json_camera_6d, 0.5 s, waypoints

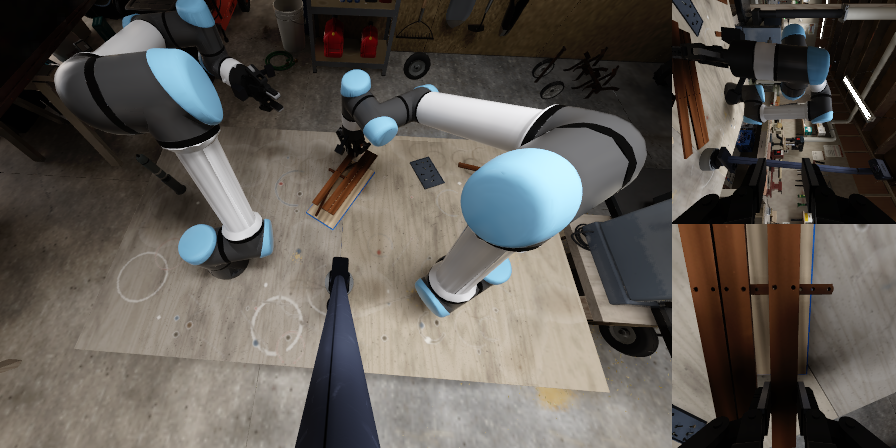R 63 -277 842, 5 29 95, -83 -53 20, 23. L -181 -363 654, 78 58 -23, 0 -37 -93, 34. Camera 839, 0 -37 -93
{"right": {"position": [0.063, -0.277, 0.842], "rotation": [-0.563, 0.797, -0.219, -0.825, -0.528, 0.202], "gripper": 0.023}, "left": {"position": [-0.181, -0.363, 0.654], "rotation": [0.629, -0.722, 0.288, 0.001, -0.369, -0.929], "gripper": 0.034}}

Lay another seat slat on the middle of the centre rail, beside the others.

{"right": {"position": [0.075, -0.266, 0.845], "rotation": [-0.557, 0.802, -0.217, -0.829, -0.520, 0.205], "gripper": 0.013}, "left": {"position": [-0.181, -0.363, 0.653], "rotation": [0.629, -0.722, 0.287, 0.000, -0.369, -0.929], "gripper": 0.034}}
